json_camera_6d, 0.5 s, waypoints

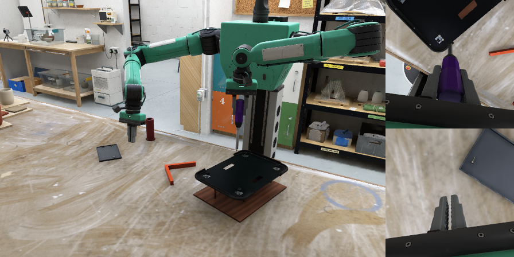R -270 49 1380, -8 98 20, -89 -16 43, 6. L 176 -64 1175, 0 91 42, -99 -5 10, 29. Base. Camera 650, 1 -92 -38
{"right": {"position": [-0.270, 0.049, 1.380], "rotation": [-0.455, 0.140, -0.879, -0.887, -0.157, 0.434], "gripper": 0.006}, "left": {"position": [0.176, -0.064, 1.175], "rotation": [-0.108, 0.421, -0.901, -0.994, -0.050, 0.096], "gripper": 0.029}, "base": [0.000, 0.000, 0.000]}

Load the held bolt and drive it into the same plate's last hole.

{"right": {"position": [-0.344, 0.046, 1.439], "rotation": [-0.836, 0.299, -0.461, -0.541, -0.307, 0.783], "gripper": 0.008}, "left": {"position": [0.176, -0.065, 1.175], "rotation": [-0.108, 0.421, -0.901, -0.994, -0.049, 0.096], "gripper": 0.000}, "base": [0.000, 0.000, 0.000]}
